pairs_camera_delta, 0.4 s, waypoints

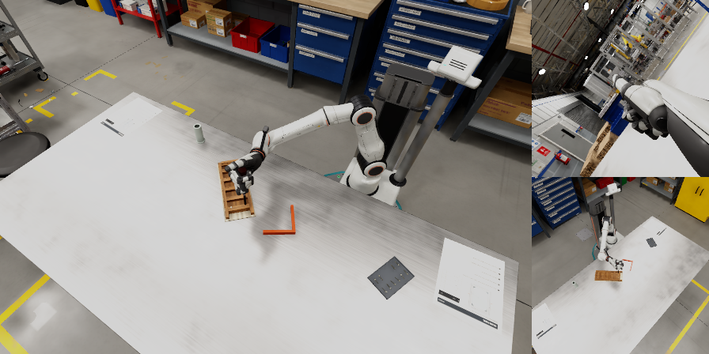R -50 45 1040, 32 69 -65, -95 21 -25, 0, tips 92 136 113, 31 57 93, 8 52 84, -16 52 74, -40 60 91. Base. Camera 1847, 0 -63 -78

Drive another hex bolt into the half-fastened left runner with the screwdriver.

position x=+1 y=+4 z=+3 rotation rx=+0.5 ry=-0.3 rz=+0.1 thumb thumb_x=-1 thumb_y=+1 thumb_z=+0 index index_x=+0 index_y=+2 index_z=-4 middle middle_x=+0 middle_y=+3 middle_z=-4 ring ring_x=-1 ring_y=+1 ring_z=+0 little little_x=+0 little_y=+1 little_z=-1 | base forward=+0 left=+1 turn_left=+0.0
